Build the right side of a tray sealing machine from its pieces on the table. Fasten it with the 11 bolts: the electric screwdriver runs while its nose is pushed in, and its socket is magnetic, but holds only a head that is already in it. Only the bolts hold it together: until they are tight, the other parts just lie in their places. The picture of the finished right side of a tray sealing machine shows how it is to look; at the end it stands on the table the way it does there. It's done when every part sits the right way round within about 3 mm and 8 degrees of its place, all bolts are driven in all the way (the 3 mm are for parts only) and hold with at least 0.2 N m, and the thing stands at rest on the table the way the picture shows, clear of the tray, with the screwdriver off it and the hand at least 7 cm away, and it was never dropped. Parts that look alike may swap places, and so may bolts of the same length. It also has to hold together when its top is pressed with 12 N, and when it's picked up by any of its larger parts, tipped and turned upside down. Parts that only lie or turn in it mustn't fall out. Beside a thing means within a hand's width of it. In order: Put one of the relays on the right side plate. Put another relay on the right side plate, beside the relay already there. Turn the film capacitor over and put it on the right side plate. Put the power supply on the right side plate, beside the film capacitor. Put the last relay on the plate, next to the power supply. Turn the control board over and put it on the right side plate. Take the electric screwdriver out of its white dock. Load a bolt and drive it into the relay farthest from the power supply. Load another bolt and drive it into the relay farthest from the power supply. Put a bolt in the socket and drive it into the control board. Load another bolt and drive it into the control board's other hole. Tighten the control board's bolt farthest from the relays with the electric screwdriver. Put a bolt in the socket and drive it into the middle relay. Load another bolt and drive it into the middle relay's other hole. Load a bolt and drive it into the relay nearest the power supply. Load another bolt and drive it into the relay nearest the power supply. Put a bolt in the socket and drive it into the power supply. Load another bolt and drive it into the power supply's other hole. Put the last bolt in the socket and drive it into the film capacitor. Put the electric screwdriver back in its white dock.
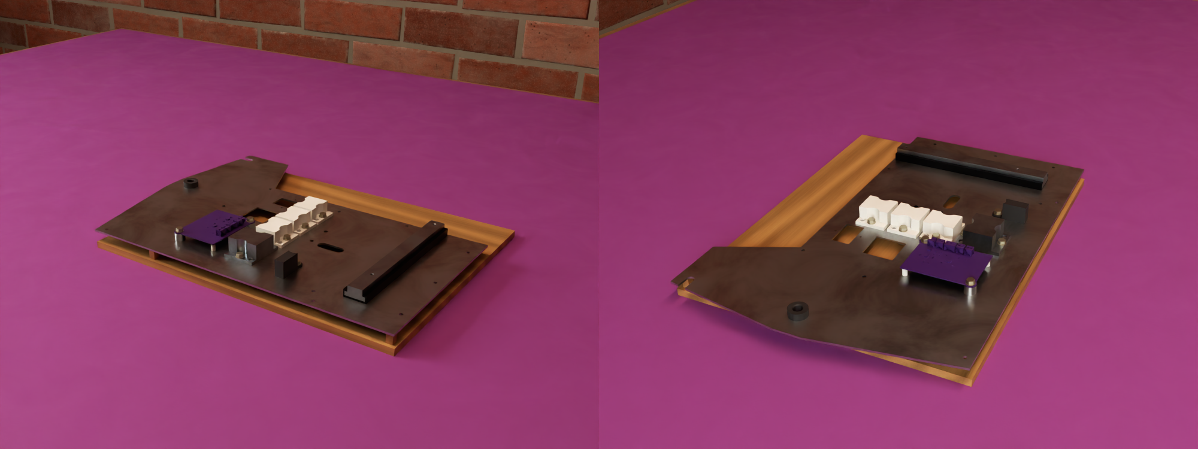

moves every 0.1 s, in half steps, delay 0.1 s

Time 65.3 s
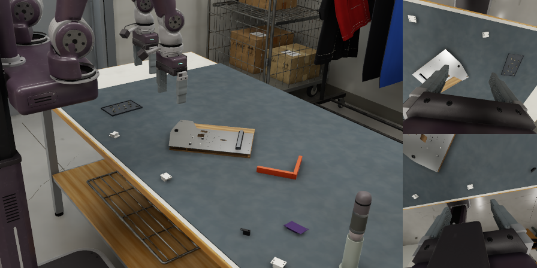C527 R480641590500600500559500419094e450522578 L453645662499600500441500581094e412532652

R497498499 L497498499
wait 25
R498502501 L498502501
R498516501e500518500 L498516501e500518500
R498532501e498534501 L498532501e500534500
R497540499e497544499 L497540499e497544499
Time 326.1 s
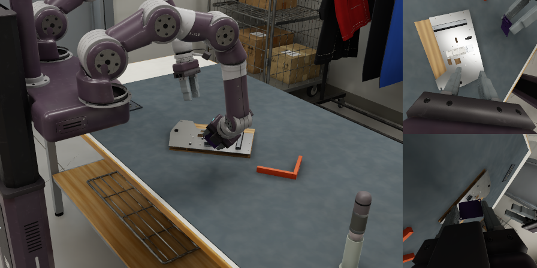C527 R511686609470563572425438523055e511582559 L494668653522594474447489416040e446559645

R464488552546464485500 L467480509472448506500
R463486550550466484500 L467480509470448507500
R465488549552470483500e497562521 L469480510469448510500
R466488546553474482500 L467482511470450512503
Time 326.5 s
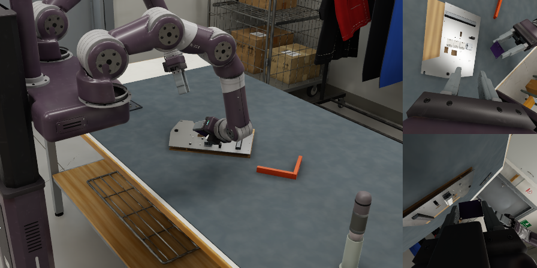C527 R503683621454540579418446480055e510593564 L487664656530589465485468406040e440555651

R468488545555478481500 L467480511468450512500
R468486545555480481500 L468480508466450513494
R467486544555486481500 L471484504468456512500
R469488543555490481500 L476488500470462512500
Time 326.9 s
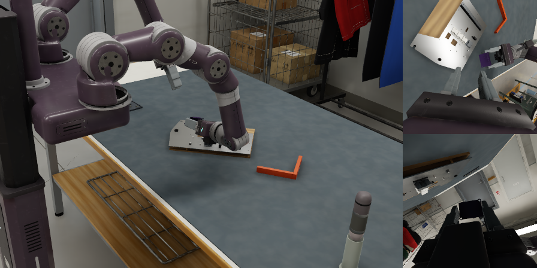C527 R496681631443514581419472448055e507607569 L480660658537582457524447419037e433554656

R474490539548494485500 L490498487476470511500
R478492530541498488500 L510512469484480508500
R485494520532500492500 L522520457491490504500
R492496512520500495500 L527524454
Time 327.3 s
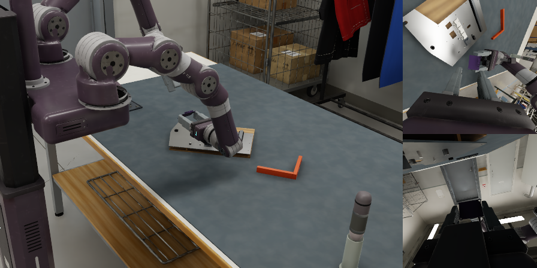C527 R490679639440493579420500439055e500621573 L480661654540578452543437435037e432555658

R496498506512502497500 L529524458
L529524458
R499498498 L525520462
L518512472
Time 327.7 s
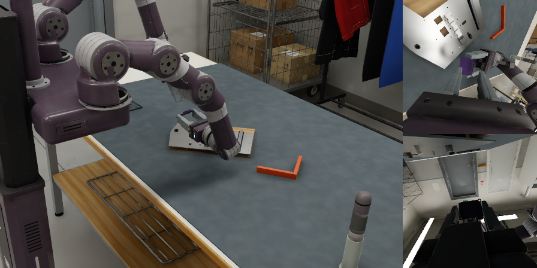C527 R489679640440488579420506440055e498626573 L487667645540578451544437436037e438559654

L510506484
hold
hold
hold
hold
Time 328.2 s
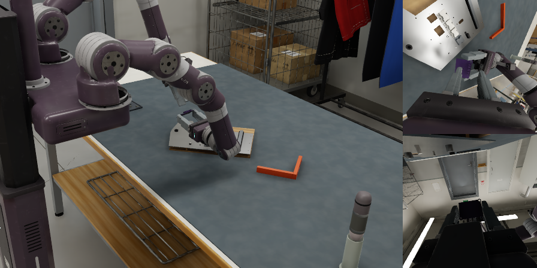C527 R489679640440488579420506440055e498626573 L489668642540578452544437436037e441561652

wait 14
L500504496500498500496
L504516489
L506520484497500499500
L507518486497500499496
